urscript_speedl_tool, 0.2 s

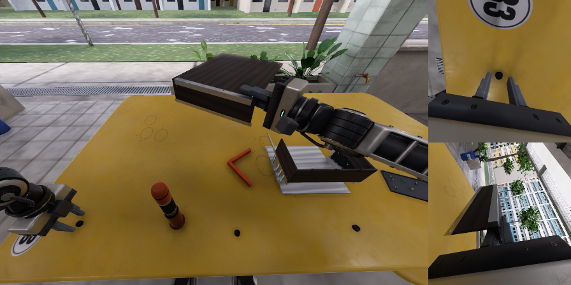R 78 165 340, -75 -2 66, -2 -100 -5, 7. L -417 466 135, 0 100 0, 0 0 100, 34. Base. Head 0 45. Camera 494, 0 71 71, 100 0 0

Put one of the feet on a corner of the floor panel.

speedl(in_tool([0.000, 0.000, 0.000, 0.00, 0.00, 0.00]), a=5) # right
rq_move(255) # right
speedl(in_tool([-0.006, -0.002, 0.046, 0.00, 0.00, 0.00]), a=5) # left
rq_move(177) # left
set_base([0.000, 0.000, 0.00])
set_head([0.00, 0.00])
